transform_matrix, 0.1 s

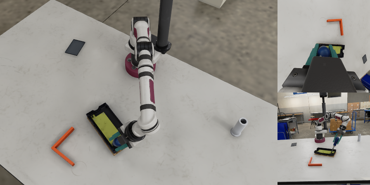R 500 219 178, 21 -47 -86, -32 -86 39, 35. Camera 766 509 1086, -47 -32 -83, -56 83 0
matrix: 0.926 -0.317 0.207 0.500 -0.192 -0.864 -0.466 0.219 0.326 0.392 -0.860 0.178; gripper: 0.035

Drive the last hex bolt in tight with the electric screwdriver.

matrix: 0.922 -0.316 0.225 0.500 -0.191 -0.875 -0.445 0.216 0.337 0.367 -0.867 0.186; gripper: 0.000
